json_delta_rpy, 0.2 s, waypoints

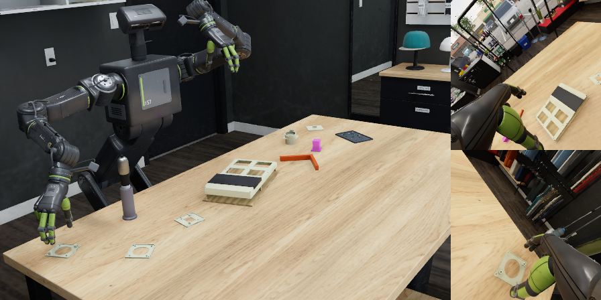R 420 -698 62, 1 -1 -100, 41 -91 1, 85, tips 15 -3 124, 23 96 126, 6 96 125, -10 40 66, -21 39 59. L 459 -8 416, 0 0 -100, -100 0 0, 96, tips 15 12 123, 23 -106 124, 6 -106 125, -10 -40 66, -21 -39 60. Base. Camera 1663 -1383 731, -62 71 -32, 76 64 -6

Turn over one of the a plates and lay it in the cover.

{"right": {"position": {"x": 4.6, "y": 0.5, "z": -2.0}, "rotation": {"roll": -0.2, "pitch": 0.0, "yaw": 0.5}, "grip": 0.87, "thumb": {"thumb_x": 0.2, "thumb_y": 0.4, "thumb_z": -0.1}, "index": {"index_x": 0.0, "index_y": 0.2, "index_z": 0.0}, "middle": {"middle_x": 0.0, "middle_y": 0.2, "middle_z": 0.0}, "ring": {"ring_x": 0.0, "ring_y": 0.0, "ring_z": 0.1}, "little": {"little_x": -0.1, "little_y": 0.1, "little_z": -0.5}}, "left": {"position": {"x": -0.6, "y": 0.0, "z": 0.3}, "thumb": {"thumb_x": -0.1, "thumb_y": -0.3, "thumb_z": 0.1}, "index": {"index_x": -1.1, "index_y": -0.1, "index_z": 0.0}, "middle": {"middle_x": 0.1, "middle_y": 0.0, "middle_z": 0.0}, "ring": {"ring_x": 0.0, "ring_y": -0.1, "ring_z": -0.2}, "little": {"little_x": 0.0, "little_y": 0.5, "little_z": 0.5}}, "base": {"forward": 0.1, "left": 0.2, "turn_left": 0.0}}
